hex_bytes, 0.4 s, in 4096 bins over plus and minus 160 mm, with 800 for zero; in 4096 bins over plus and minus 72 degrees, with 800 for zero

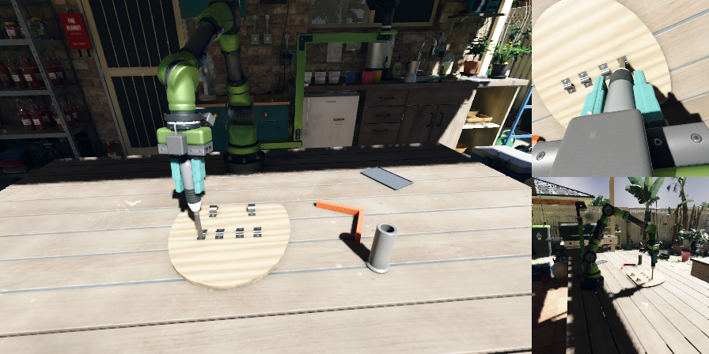R -167 258 454, -2 99 -16, -99 0 15, 32. Camera 422, -1 47 88, 100 2 0

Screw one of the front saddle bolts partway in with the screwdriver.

80D7F478E80980C7B7FED
